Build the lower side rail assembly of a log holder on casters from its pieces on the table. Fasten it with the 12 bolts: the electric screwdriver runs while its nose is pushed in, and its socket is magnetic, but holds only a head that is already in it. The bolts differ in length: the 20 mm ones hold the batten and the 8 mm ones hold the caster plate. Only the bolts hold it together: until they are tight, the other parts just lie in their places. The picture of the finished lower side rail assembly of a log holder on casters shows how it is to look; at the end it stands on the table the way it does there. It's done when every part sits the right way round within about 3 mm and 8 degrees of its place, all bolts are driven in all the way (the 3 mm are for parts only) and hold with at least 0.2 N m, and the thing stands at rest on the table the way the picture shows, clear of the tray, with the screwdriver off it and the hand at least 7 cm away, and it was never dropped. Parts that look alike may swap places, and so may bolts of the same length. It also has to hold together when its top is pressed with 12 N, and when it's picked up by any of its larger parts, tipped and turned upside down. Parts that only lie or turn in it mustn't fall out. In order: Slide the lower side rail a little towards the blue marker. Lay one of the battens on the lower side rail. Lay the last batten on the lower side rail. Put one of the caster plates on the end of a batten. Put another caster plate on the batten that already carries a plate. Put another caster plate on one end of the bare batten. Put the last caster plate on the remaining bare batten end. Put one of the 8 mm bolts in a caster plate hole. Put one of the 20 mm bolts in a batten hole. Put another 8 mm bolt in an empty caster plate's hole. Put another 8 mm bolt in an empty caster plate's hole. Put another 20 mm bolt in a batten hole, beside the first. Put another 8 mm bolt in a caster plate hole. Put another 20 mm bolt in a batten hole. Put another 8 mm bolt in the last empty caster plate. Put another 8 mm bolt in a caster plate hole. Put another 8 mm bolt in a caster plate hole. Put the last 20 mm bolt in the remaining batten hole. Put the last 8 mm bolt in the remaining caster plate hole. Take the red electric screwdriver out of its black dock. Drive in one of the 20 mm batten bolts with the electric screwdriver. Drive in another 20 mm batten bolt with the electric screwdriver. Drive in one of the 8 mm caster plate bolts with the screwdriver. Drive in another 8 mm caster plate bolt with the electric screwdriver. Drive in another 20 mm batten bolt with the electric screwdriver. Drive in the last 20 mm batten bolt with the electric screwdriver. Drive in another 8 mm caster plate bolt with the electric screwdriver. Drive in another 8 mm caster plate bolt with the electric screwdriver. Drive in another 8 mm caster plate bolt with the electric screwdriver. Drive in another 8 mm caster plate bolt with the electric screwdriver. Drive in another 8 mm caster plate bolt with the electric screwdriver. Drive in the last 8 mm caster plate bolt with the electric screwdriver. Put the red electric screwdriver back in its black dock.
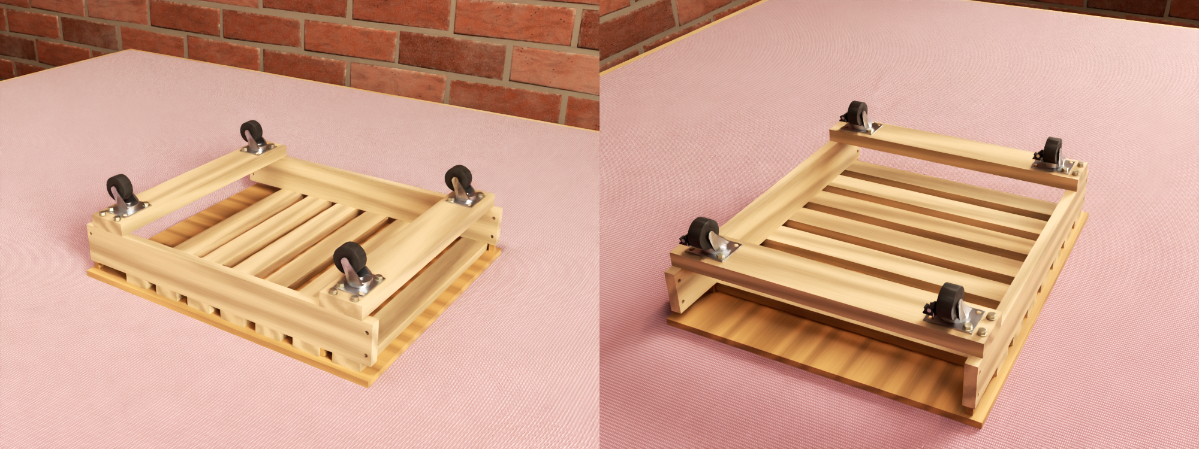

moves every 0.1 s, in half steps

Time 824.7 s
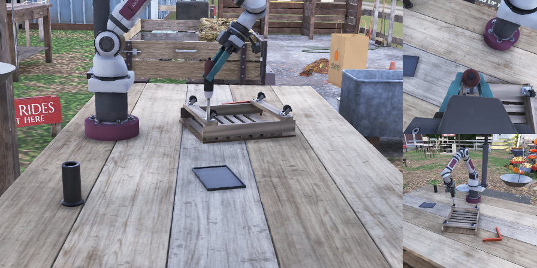C516 R507569636444582484472499596029

hold
hold
hold
hold
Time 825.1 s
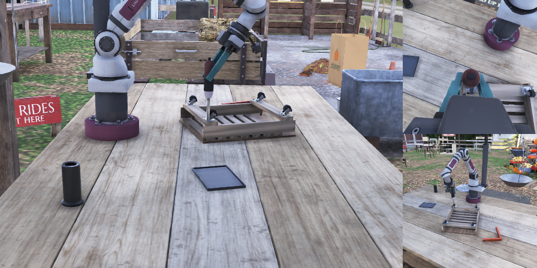C516 R507569636444582484472499596029

hold
hold
hold
hold
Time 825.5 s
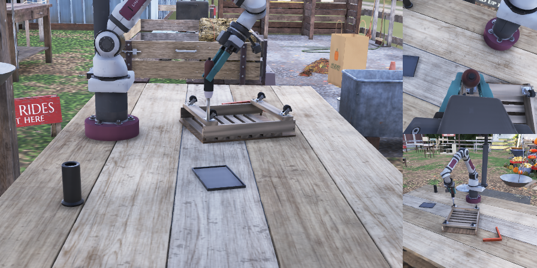C516 R507569636444582484472499596029

hold
hold
hold
hold
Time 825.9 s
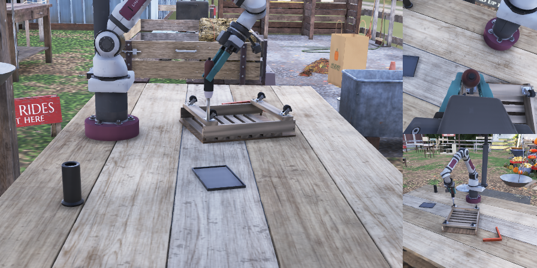C516 R507569636444582484472499596029

hold
hold
hold
hold
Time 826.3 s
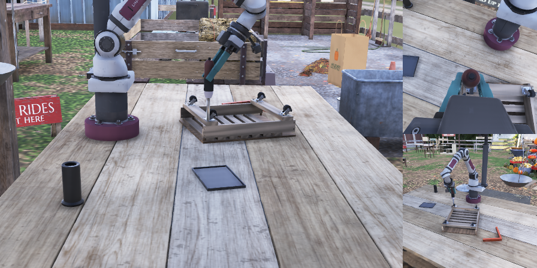C516 R507569636444582484472499596029

hold
hold
hold
hold
